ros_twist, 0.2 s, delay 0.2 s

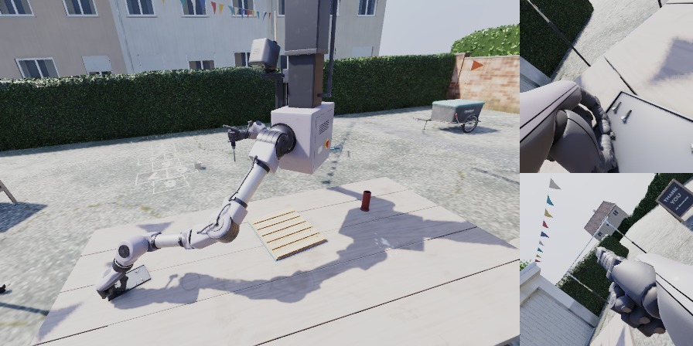R 562 -163 348, -29 96 4, 96 29 6, 0, tips 65 95 80, 21 35 64, 5 32 59, -11 30 56, -27 40 69. L 426 735 -1, 0 1 -100, -69 -72 -1, 0, tips 16 -40 106, 21 -53 107, 5 -43 70, -11 -40 62, -27 -37 56. Base. Camera -378 961 734, 49 -77 -41, -85 -52 -5

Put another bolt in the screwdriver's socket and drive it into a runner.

right_twist: {linear: {x: 0.000, y: 0.000, z: 0.000}, angular: {x: 0.00, y: 0.00, z: 0.00}}
right_gripper: {position: 0.000}
right_thumb: {thumb_x: 0.000, thumb_y: 0.000, thumb_z: 0.000}
right_index: {index_x: 0.000, index_y: 0.000, index_z: 0.000}
right_middle: {middle_x: 0.000, middle_y: 0.000, middle_z: 0.000}
right_ring: {ring_x: 0.000, ring_y: 0.000, ring_z: 0.000}
right_little: {little_x: 0.000, little_y: 0.000, little_z: 0.000}
left_twist: {linear: {x: 0.001, y: 0.002, z: -0.003}, angular: {x: 0.00, y: 0.00, z: 0.00}}
left_gripper: {position: 0.000}
left_thumb: {thumb_x: 0.000, thumb_y: 0.000, thumb_z: 0.000}
left_index: {index_x: 0.000, index_y: 0.000, index_z: 0.000}
left_middle: {middle_x: 0.000, middle_y: 0.000, middle_z: -0.005}
left_ring: {ring_x: 0.000, ring_y: -0.003, ring_z: -0.008}
left_little: {little_x: 0.000, little_y: -0.003, little_z: -0.006}
cmd_vel: {linear: {x: 0.000, y: 0.000}, angular: {z: 0.00}}
